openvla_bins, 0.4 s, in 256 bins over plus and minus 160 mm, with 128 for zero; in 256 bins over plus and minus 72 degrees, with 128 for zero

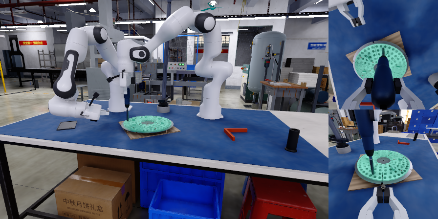R -320 18 1046, 95 11 29, 26 24 -94, 2. L -220 -105 1087, -2 97 24, -3 -24 97, 36. Camera 380, 1 -97 -24

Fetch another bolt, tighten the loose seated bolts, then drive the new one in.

128 128 128 128 128 128 0 128 132 129 128 128 128 85
